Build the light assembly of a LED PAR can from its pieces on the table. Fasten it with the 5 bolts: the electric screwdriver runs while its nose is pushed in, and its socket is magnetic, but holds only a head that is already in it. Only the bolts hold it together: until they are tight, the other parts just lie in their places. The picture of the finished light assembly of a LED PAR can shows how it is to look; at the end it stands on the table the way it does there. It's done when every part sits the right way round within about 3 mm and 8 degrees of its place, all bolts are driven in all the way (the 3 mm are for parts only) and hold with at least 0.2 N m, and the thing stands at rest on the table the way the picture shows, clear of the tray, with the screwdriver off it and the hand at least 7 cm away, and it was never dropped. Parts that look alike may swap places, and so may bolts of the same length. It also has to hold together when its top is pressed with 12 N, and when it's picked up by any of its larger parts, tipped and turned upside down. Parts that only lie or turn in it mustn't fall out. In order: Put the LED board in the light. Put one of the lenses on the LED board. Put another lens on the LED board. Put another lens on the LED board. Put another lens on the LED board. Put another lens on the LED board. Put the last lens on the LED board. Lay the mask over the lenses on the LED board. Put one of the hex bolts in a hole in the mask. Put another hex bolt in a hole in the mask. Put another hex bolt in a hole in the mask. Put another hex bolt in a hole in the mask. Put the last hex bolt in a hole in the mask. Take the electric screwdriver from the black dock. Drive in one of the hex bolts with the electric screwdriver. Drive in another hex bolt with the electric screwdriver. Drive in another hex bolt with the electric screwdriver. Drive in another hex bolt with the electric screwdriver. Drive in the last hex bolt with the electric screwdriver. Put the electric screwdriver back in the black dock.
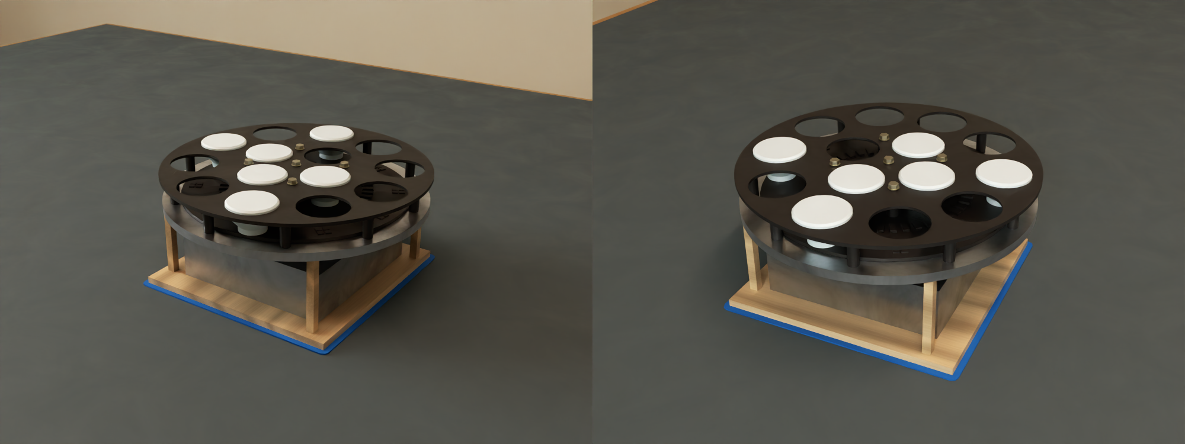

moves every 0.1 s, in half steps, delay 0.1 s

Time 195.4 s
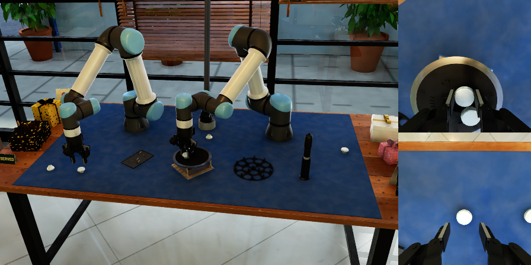C529 R339763651499600500402499519053 L471756650498600500424498564035

L500500500500500500508
hold
hold
hold
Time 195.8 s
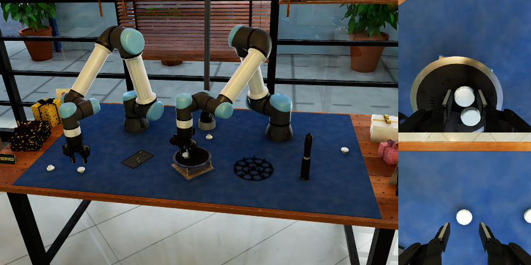C529 R339763651499600500402499519053 L471756650498600500424498564044

R500512500 L500490500
R502528499 L500478500
R502536499 L500466500
R502534499 L500460500
R500530500 L500464500
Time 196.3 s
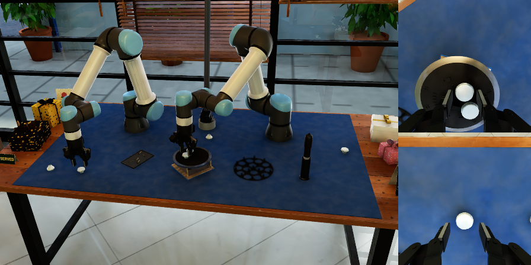C529 R339768651499600500402499519053 L472752650498600500424498564044

R500524500 L500476500
R500514500 L500488500
R500504500500500500467
hold
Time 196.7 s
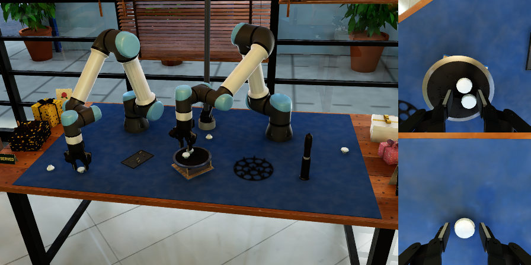C529 R339773651499600500402499519053 L472746650498600500424498564043

hold
hold
hold
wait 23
R500490500 L510500501500500500509
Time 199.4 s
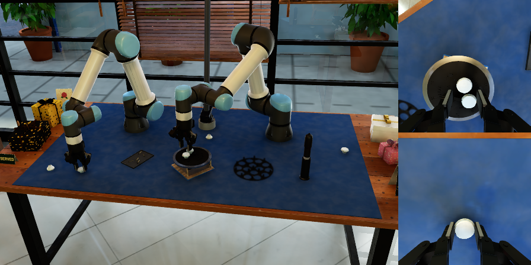C529 R339773651499600500402499519035 L471746650498600500424498564043

R500472500 L529500502
R515454498 L553502504
R543442499 L577506510
R568442498 L591508515
